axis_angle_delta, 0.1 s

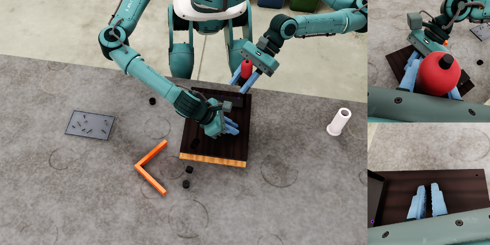R 552 -16 826, 3 72 -69, 100 -3 1, 11. L 483 -7 958, 49 -63 -60, -82 -56 -7, 34. Base. Camera 1154 -239 1830, -54 6 -84, 10 100 0

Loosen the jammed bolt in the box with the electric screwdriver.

right position: -0.3 -0.3 -2.5; rotation: -0.93 0.33 0.14 2.5; gripper: 1.1
left position: 0.0 -0.3 -0.1; rotation: -0.19 -0.96 -0.19 0.6; gripper: 1.0
base: 0.0 0.0 0.0
